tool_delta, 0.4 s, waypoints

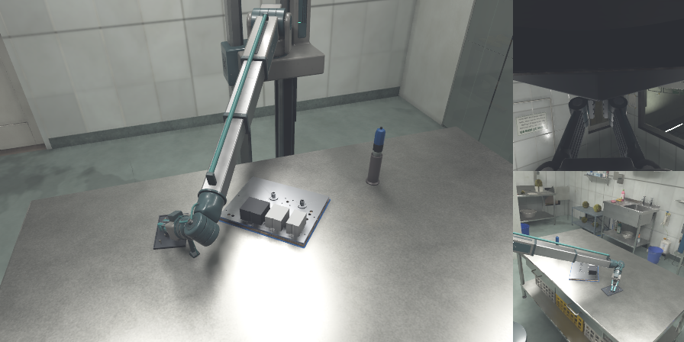R -318 811 897, -64 47 61, -69 0 -72, 6. Base. Camera 831, -2 57 82, 100 4 0

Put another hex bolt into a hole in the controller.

R488501493499501502497
